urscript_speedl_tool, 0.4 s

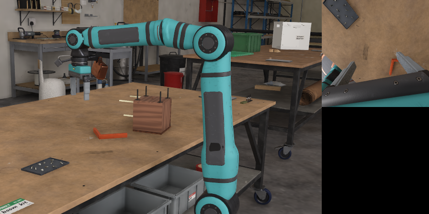R -317 324 1682, 0 100 1, -59 -1 81, 110. Base. Camera 555, 1 21 98, 100 -3 0

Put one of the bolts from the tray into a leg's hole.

speedl(in_tool([0.140, -0.091, 0.096, 0.00, 0.01, -1.09]), a=5)
rq_move(0)
set_base([0.000, 0.000, 0.000])
